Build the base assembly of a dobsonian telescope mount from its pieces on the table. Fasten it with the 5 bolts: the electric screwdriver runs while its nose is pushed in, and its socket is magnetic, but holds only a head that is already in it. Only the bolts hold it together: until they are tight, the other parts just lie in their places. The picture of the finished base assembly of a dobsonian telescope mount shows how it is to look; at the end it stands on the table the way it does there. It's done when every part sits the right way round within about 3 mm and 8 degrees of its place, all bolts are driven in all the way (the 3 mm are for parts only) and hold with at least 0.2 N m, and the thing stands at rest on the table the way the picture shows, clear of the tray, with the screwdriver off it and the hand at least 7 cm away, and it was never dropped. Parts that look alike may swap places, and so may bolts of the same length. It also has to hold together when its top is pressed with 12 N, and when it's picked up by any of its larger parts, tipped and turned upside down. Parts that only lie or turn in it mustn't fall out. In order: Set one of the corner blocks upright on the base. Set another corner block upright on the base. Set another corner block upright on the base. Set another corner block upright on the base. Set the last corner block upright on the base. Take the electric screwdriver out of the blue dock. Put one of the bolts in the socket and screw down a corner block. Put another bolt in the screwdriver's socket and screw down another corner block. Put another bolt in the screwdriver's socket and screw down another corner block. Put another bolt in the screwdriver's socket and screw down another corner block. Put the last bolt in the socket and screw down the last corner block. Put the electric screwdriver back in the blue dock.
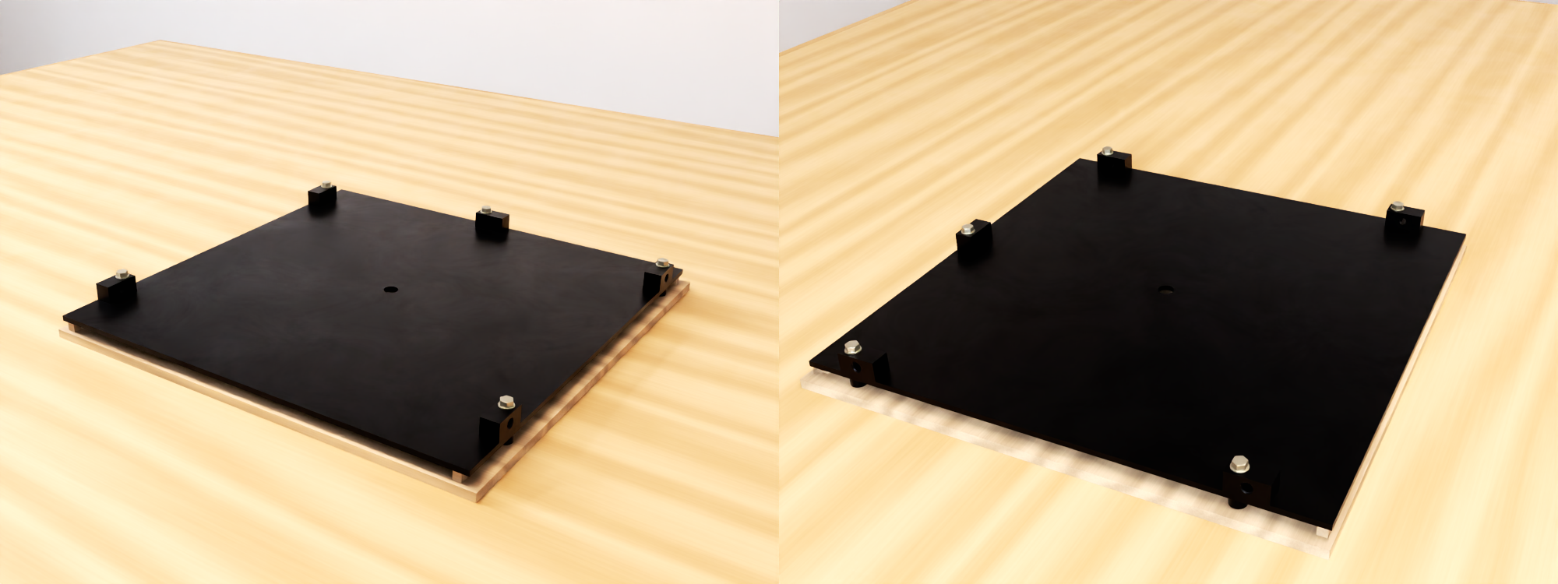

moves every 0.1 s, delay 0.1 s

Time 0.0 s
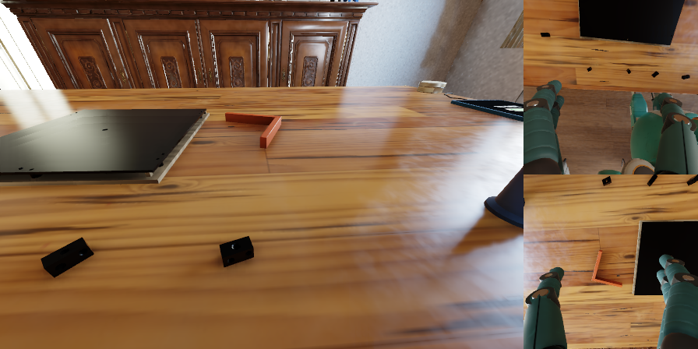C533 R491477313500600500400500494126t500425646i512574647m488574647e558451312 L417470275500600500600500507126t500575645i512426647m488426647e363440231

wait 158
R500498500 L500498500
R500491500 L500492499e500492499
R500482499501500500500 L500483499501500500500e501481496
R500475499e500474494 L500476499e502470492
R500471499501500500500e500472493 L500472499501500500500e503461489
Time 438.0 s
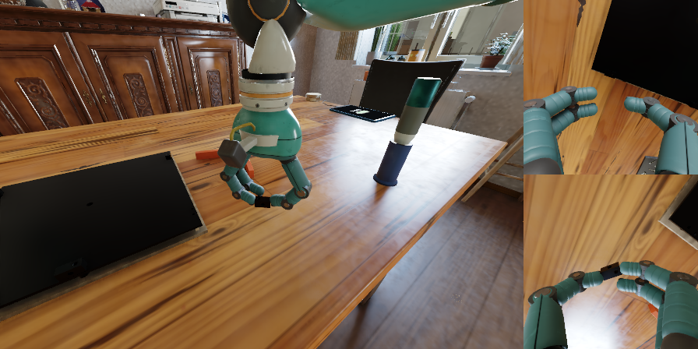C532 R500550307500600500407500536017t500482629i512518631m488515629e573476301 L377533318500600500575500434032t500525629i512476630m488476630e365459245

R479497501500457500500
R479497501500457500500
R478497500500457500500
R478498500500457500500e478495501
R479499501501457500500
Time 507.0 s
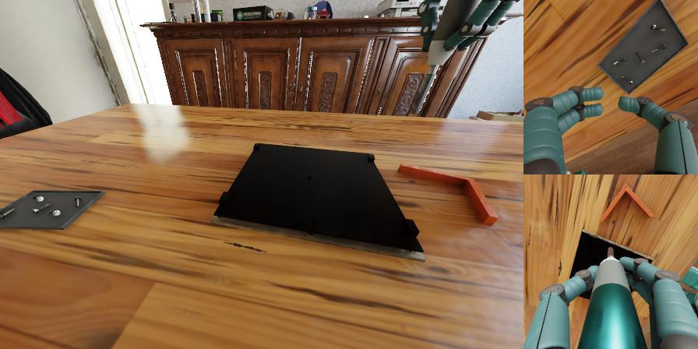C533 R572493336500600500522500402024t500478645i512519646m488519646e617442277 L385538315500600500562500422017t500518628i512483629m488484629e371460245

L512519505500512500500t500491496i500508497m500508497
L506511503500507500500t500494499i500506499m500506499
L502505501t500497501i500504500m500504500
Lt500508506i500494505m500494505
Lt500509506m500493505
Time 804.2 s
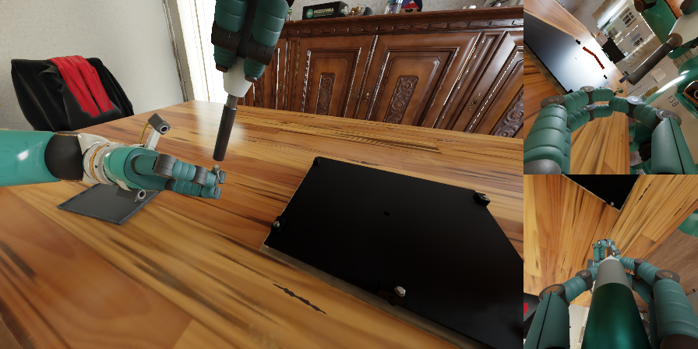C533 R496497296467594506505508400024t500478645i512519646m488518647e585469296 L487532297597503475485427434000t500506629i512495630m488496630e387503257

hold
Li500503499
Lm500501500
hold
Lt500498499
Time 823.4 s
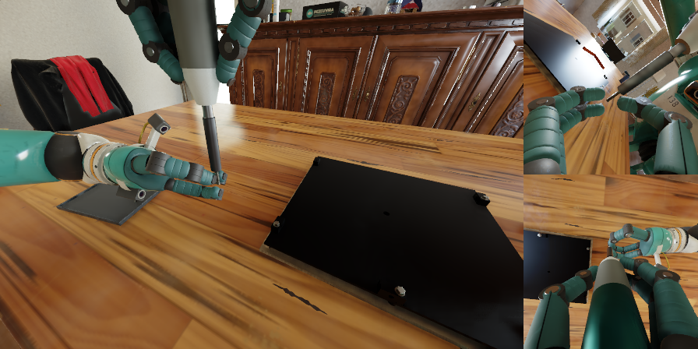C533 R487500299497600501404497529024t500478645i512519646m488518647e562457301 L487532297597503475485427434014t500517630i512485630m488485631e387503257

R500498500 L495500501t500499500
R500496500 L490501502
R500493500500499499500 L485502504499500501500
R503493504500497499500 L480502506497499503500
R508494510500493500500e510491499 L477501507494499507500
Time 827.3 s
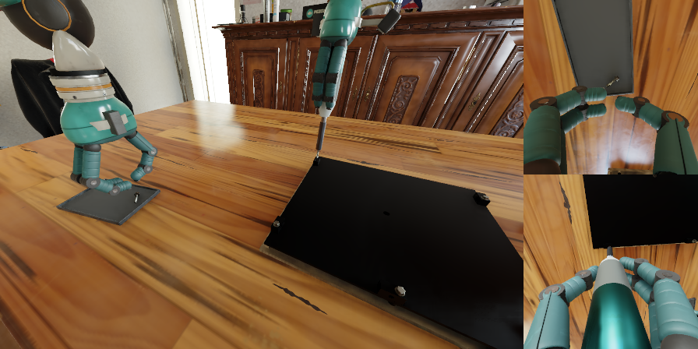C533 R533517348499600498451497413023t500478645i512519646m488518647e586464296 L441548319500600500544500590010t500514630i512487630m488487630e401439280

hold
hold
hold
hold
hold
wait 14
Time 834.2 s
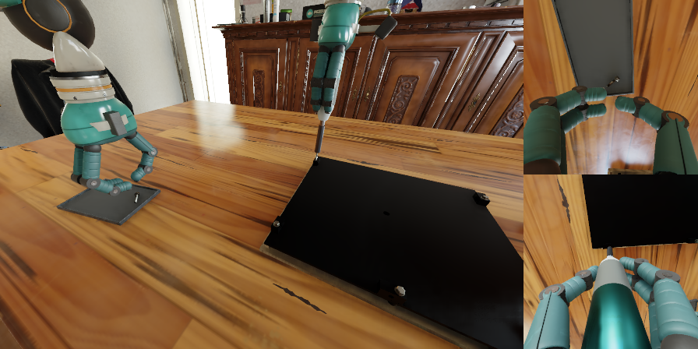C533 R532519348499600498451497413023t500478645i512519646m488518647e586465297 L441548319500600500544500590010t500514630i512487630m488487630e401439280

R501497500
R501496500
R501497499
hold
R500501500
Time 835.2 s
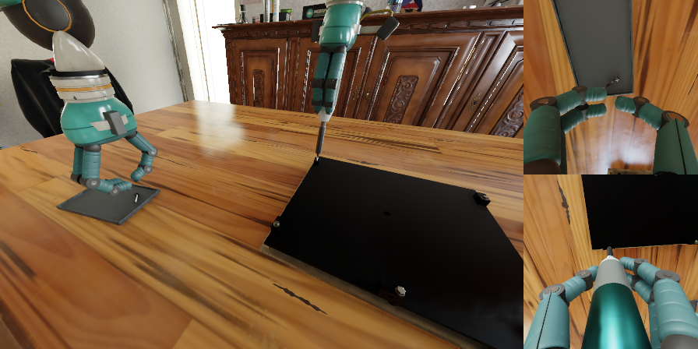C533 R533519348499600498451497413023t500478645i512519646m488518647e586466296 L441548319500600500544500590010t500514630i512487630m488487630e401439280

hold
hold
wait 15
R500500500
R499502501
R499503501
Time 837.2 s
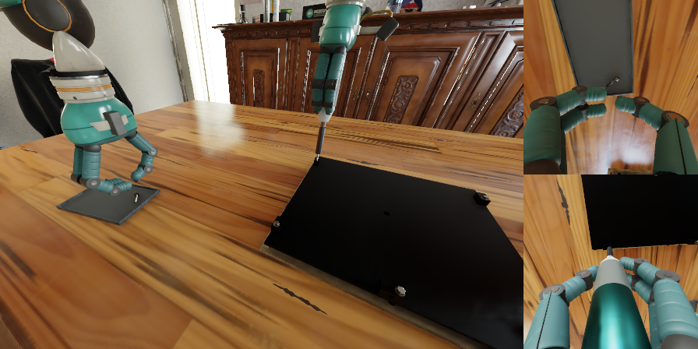C533 R533519348499600498451497413023t500478645i512519646m488518647e586466296 L441548319500600500544500590010t500514630i512487630m488487630e401439280

R499503500
R500502500
R500502500
R500502500
R500501500
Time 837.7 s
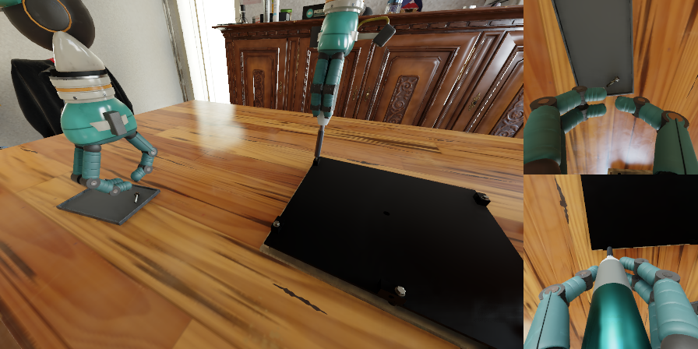C533 R533521348499600498451497413023t500478645i512519646m488518647e586467296 L441548319500600500544500590010t500514630i512487630m488487630e401439280

R500501500
R500501500
hold
hold
hold
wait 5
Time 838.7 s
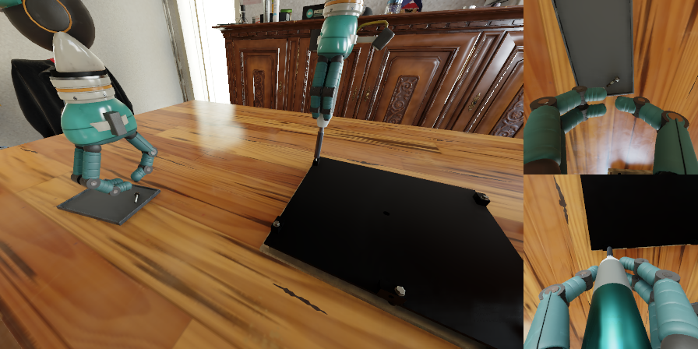C533 R533522348499600498451498413023t500478645i512519646m488518647e586467296 L441548319500600500544500590010t500514630i512487630m488487630e401439280

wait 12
R500501500
R500503500
R500504500
hold
R500503500
R500504500
hold
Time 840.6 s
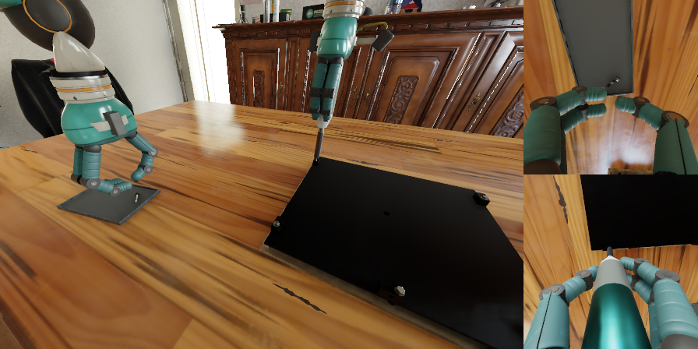C533 R533523348499600498451498413023t500478645i512519646m488518647e586468296 L441548319500600500544500590010t500514630i512487630m488487630e401439280

R500504500
R500504500
hold
R500505500
hold
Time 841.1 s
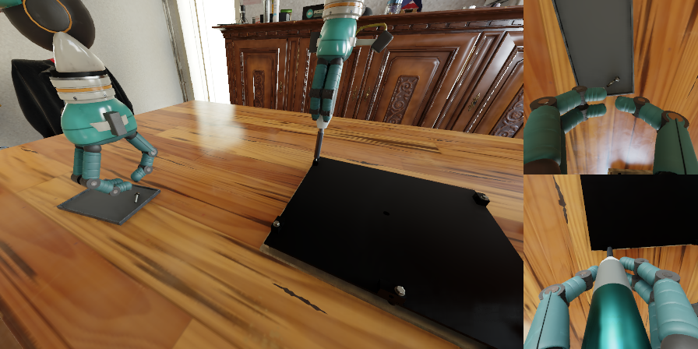C533 R533523348499600498451498413023t500478645i512519646m488518646e586468296 L441548319500600500544500590010t500514630i512487630m488487630e401439280

hold
hold
hold
hold
hold
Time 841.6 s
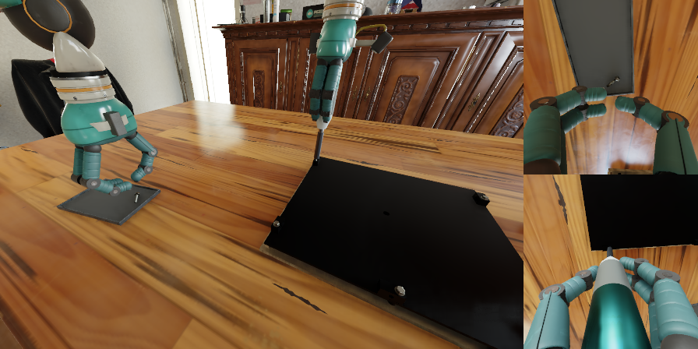C533 R533523348499600498451498413023t500478645i512519646m488518646e586468297 L441548319500600500544500590010t500514630i512487630m488487630e401439280

hold
hold
Re496522499
hold
hold
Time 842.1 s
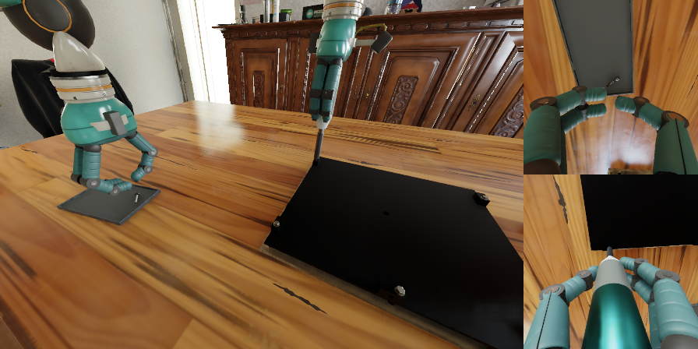C533 R532523348499600498452498412023t500478645i512519646m488518646e585471296 L441548319500600500544500590010t500514630i512487630m488487630e401439280

hold
R500504499
hold
R500505500
R500505500499500500500
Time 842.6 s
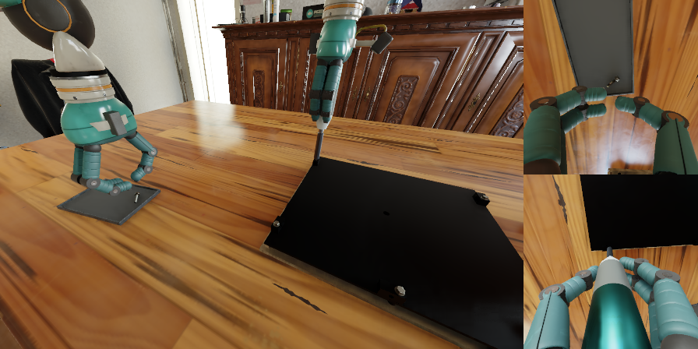C533 R533523348499600498452498413023t500478645i512519646m488518646e585473296 L441548319500600500544500590010t500514630i512487630m488487630e401439280

hold
hold
hold
R500505499
hold
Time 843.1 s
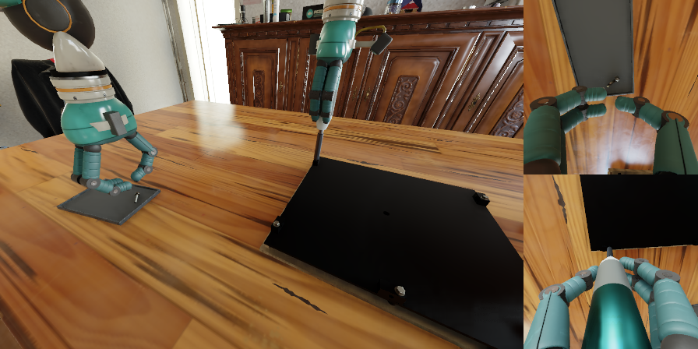C533 R533524348499600498452497413023t500478645i512519646m488518646e585473296 L441548319500600500544500590010t500514630i512487630m488487630e401439280

hold
hold
hold
R500505500
hold
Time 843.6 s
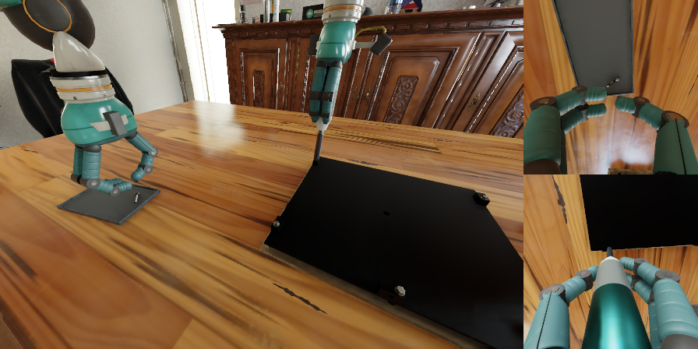C533 R533524348499600498452497413023t500478645i512519646m488518646e585473296 L441548319500600500544500590010t500514630i512487630m488487630e401439280

hold
hold
hold
R500505499
hold
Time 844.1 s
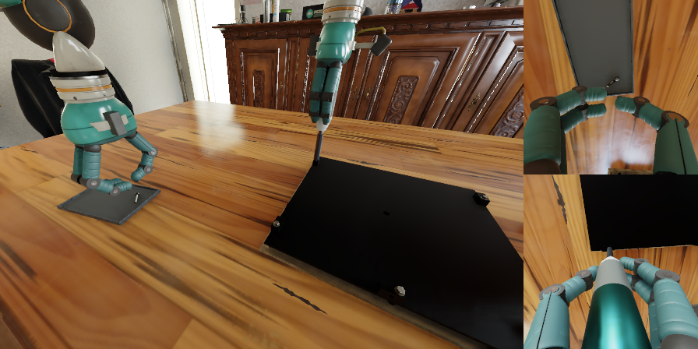C533 R533524348499600498452497413023t500478645i512519646m488518646e585474296 L441548319500600500544500590010t500514630i512487630m488487630e401439280

hold
hold
hold
R500505500
hold
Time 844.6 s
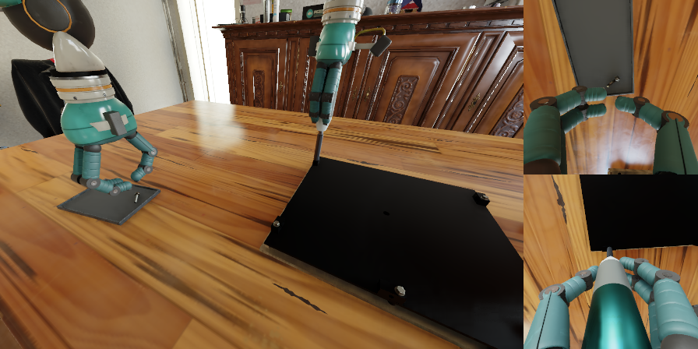C533 R533524348499600498452497413023t500478645i512519646m488518646e585474296 L441548319500600500544500590010t500514630i512487630m488487630e401439280

hold
hold
R500505499
hold
hold
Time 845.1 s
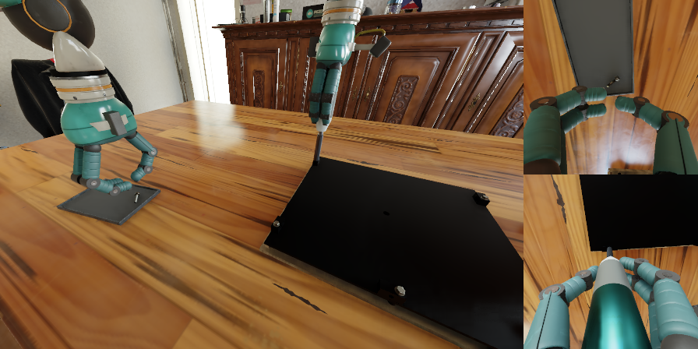C533 R533525348499600498452497413023t500478645i512519646m488518646e585474296 L441548319500600500544500590010t500514630i512487630m488487630e401439280

hold
hold
hold
hold
hold
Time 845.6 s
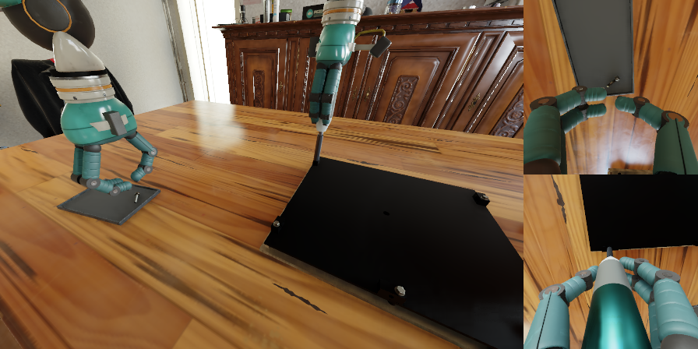C533 R533525348499600498452497412023t500478645i512519646m488518646e585474296 L441548319500600500544500590010t500514630i512487630m488487630e401439280

Re491529497
hold
hold
hold
hold
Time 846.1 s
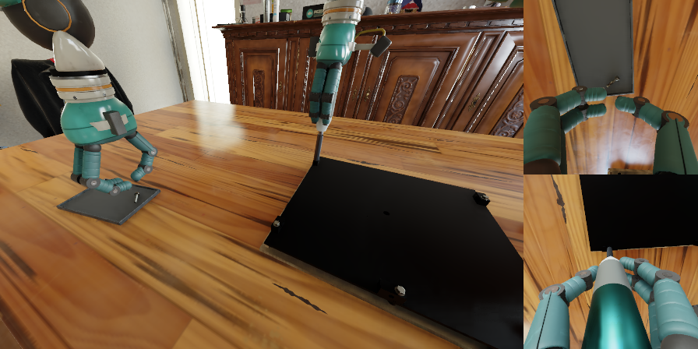C533 R533524348499600498452497413023t500478645i512519646m488517646e582480295 L441548319500600500544500590010t500514630i512487630m488487630e401439280

hold
hold
hold
hold
hold
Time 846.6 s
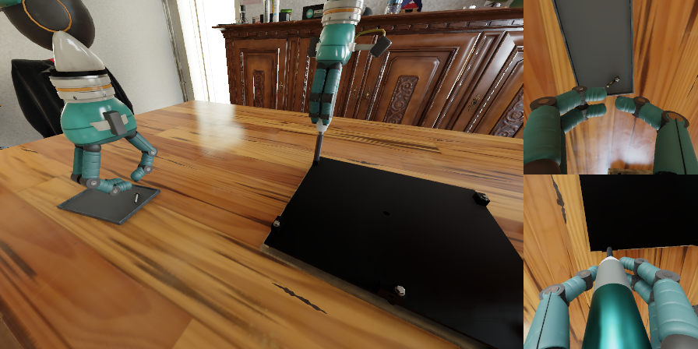C533 R533525348499600498452497413023t500478645i512519646m488517646e582481295 L441548319500600500544500590010t500514630i512487630m488487630e401439280

hold
hold
hold
hold
hold
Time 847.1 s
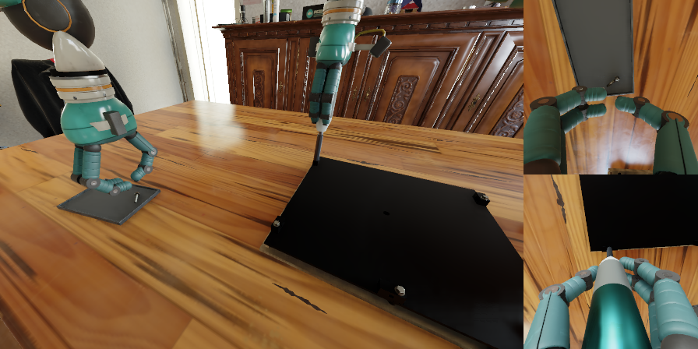C533 R533525348499600498452497413023t500478645i512519646m488517646e582481295 L441548319500600500544500590010t500514630i512487630m488487630e401439280

hold
hold
hold
hold
hold
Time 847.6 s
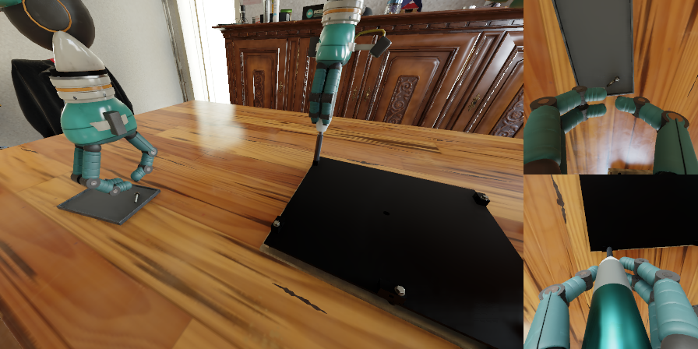C533 R533525348499600498452497413023t500478645i512519646m488517646e582481295 L441548319500600500544500590010t500514630i512487630m488487630e401439280

hold
hold
hold
hold
hold
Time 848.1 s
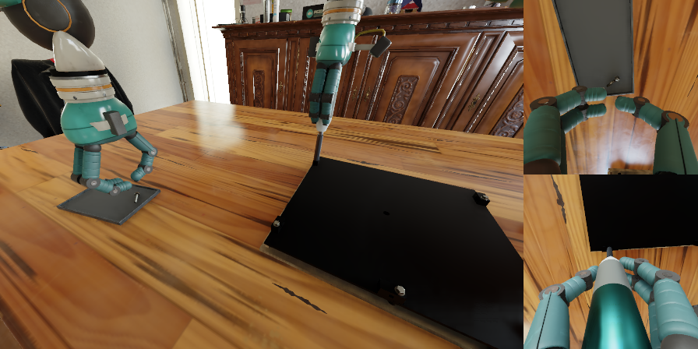C533 R533525348499600498452497413023t500478645i512519646m488517646e582481295 L441548319500600500544500590010t500514630i512487630m488487630e401439280

hold
hold
hold
hold
hold
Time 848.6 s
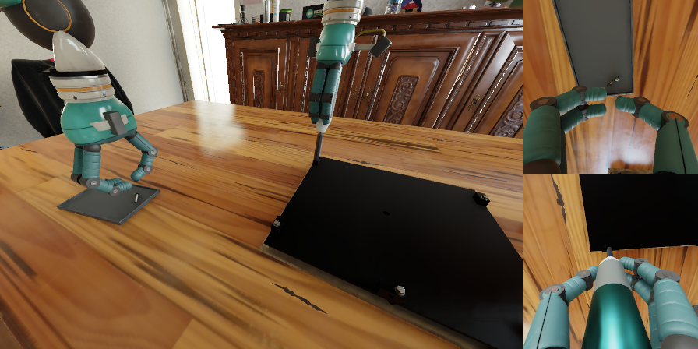C533 R533525348499600498452497413023t500478645i512519646m488517646e582481295 L441548319500600500544500590010t500514630i512487630m488487630e401439280

hold
hold
hold
hold
hold
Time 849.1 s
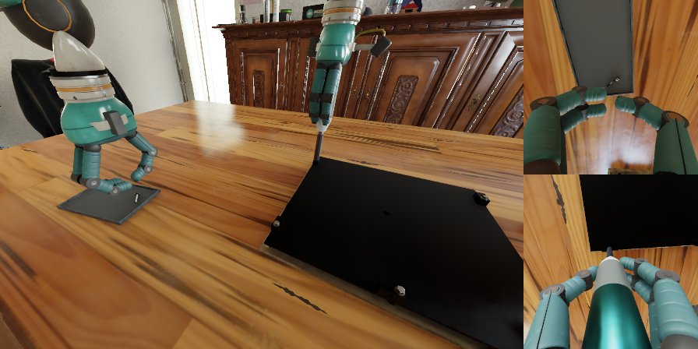C533 R533525348499600498452497413023t500478645i512519646m488517646e582481295 L441548319500600500544500590010t500514630i512487630m488487630e401439280

hold
hold
hold
hold
hold
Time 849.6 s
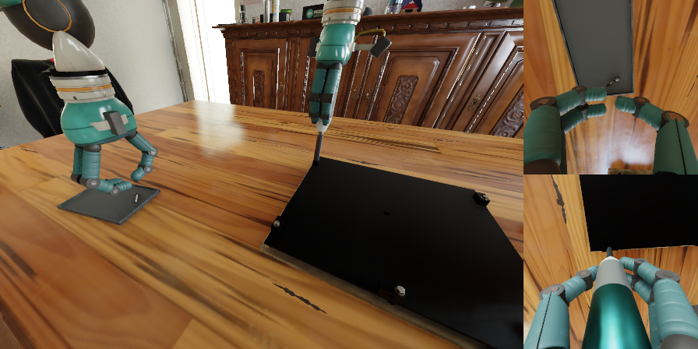C533 R533525348499600498452497413023t500478645i512519646m488517646e582481295 L441548319500600500544500590010t500514630i512487630m488487630e401439280

hold
hold
hold
hold
hold
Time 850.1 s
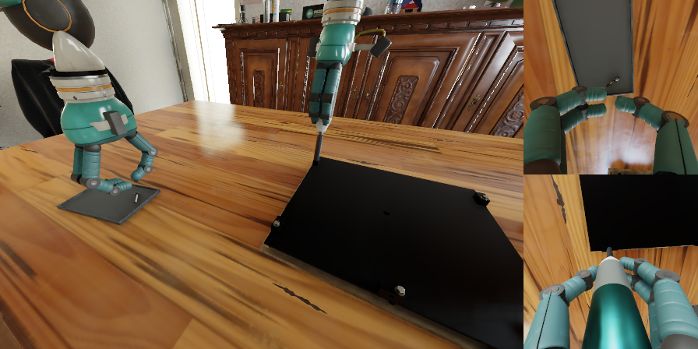C533 R533525348499600498452497413023t500478645i512519646m488517646e582481295 L441548319500600500544500590010t500514630i512487630m488487630e401439280

hold
hold
hold
hold
hold
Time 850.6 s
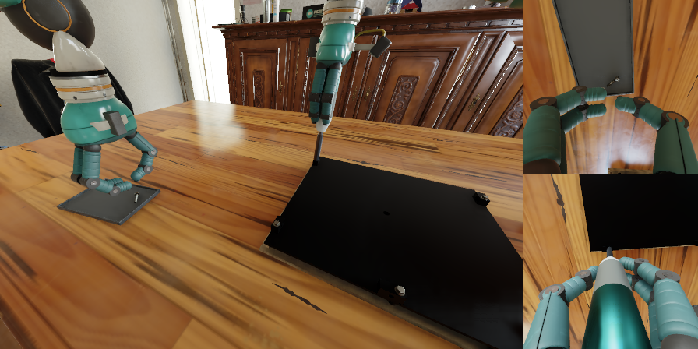C533 R533525348499600498452497413023t500478645i512519646m488517646e582481295 L441548319500600500544500590010t500514630i512487630m488487630e401439280

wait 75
R500503500 L500503500
R500502500 L500506500
R500500500 L500510500
R500497499 L500513500
R500491499e502492501 L499516500
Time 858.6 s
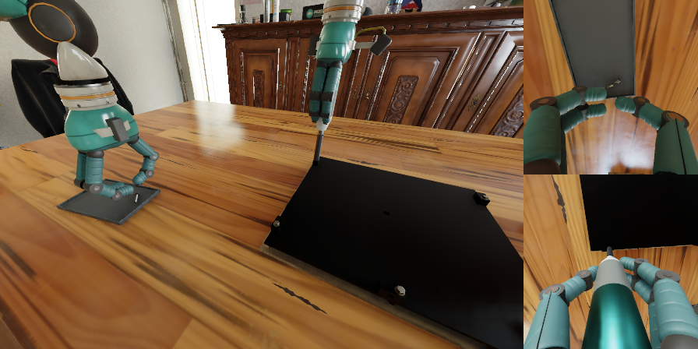C533 R533524348499600497452497413023t500478645i512519646m488517646e582480296 L441551319500600500544500590010t500514630i512487630m488487630e401441281

R500486500e503485502 L499516500
R500480500 L499512499
R500482499e501484502 L500509499
R500486500 L500507500
R500490500e502488501 L500505500
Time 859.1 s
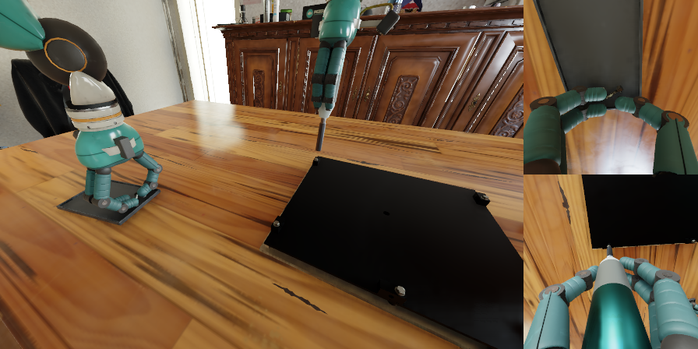C533 R533516348499600498452497413024t500478645i512519646m488518647e583474296 L441557319500600500544500590010t500514630i512487630m488488630e403445282

R500496500 Lm500499501
hold
R499499500 Lm500498503
hold
hold
Lm500497504
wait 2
Lt500495500i500505501m500503503
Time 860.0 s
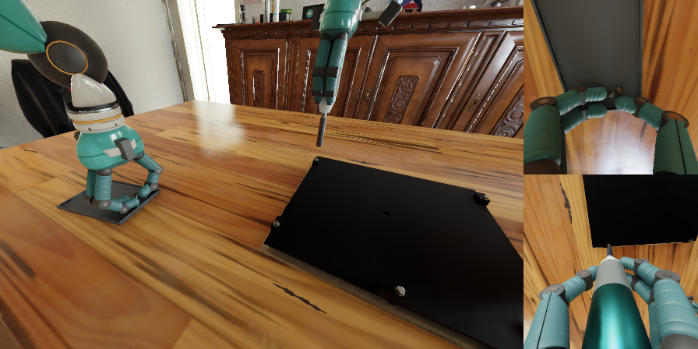C533 R532515348499600497452497413024t500478645i512519646m488518647e584471297 L441558319500600500544500590009t500514630i512487630m488488629e403446283

Lm500503502
Lt500495500i500505500m500504501
Lt500496500i500506500m500504502
Lt500496500m500503502
Li500503500m500503502
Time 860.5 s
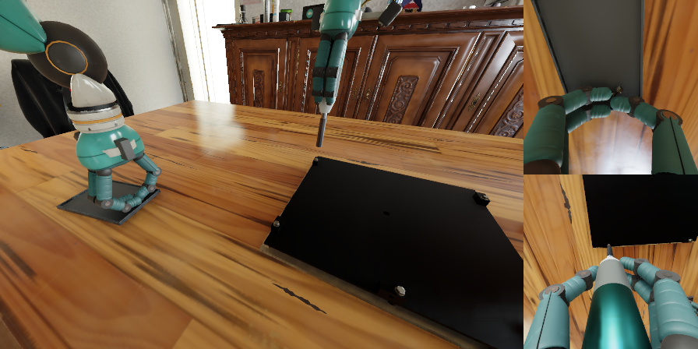C533 R532515348499600497452497413024t500478645i512519646m488518647e584471297 L441558319500600500544500590000t500508630i512494631m488494629e403446283

Lt500499499i500502499m500499501
Lt500498497i500503497m500500501
Li500503498
Lt500497498m500501501
hold
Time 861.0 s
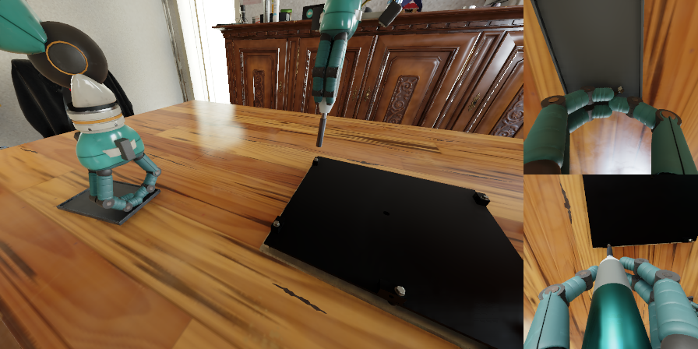C533 R532515348499600497452497413024t500478645i512519646m488518647e584471297 L441558319500600500544500590000t500507629i512495630m488495628e403446283

hold
hold
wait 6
Lt500498499
hold
hold
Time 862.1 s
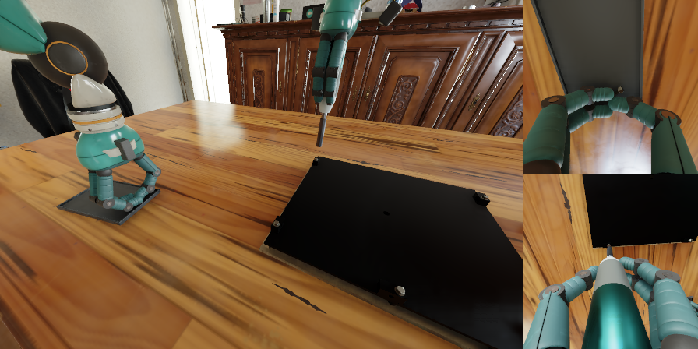C533 R533515348499600497452497413024t500478645i512519646m488518647e584471297 L441558319500600500544500590000t500506629i512495630m488496628e403446283

hold
hold
Lm500500501
hold
hold
hold
hold
hold
hold
hold
hold
hold
hold
hold
hold
hold
hold
Rm500484493
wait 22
L500501500
L500500500
L500496500
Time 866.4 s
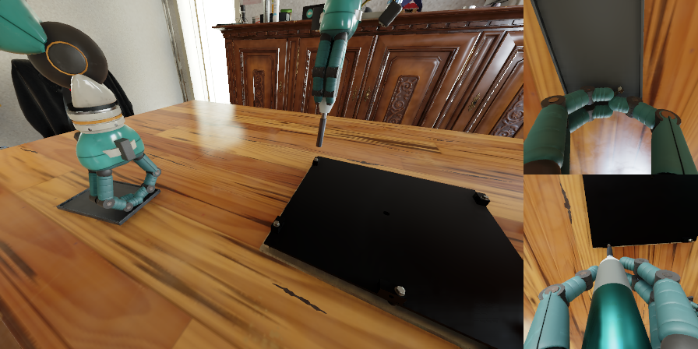C533 R532515348499600497452497413024t500478645i512519646m488518646e584471297 L441558319500600500544500590000t500506629i512495630m488496628e403446283

L500490500m500501500
L502485499500503498500m500501500
L504482498499507495500
L509483496499513490500
L513486493499519486500
